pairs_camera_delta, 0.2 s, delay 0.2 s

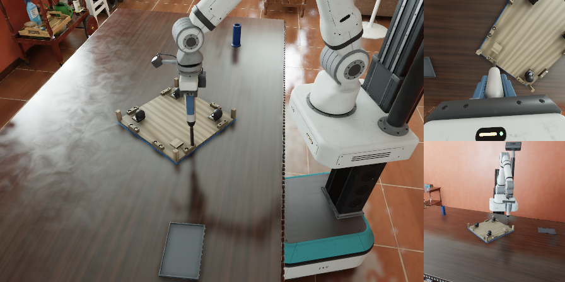R -62 -102 984, -1 73 68, 2 -68 73, 30. Base. Camera 776, 0 -73 -68

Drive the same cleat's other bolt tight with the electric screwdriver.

position x=+0 y=+3 z=+3 rotation rx=+0.0 ry=+0.0 rz=-0.1 grip=-30 | base forward=+0 left=+0 turn_left=+0.0
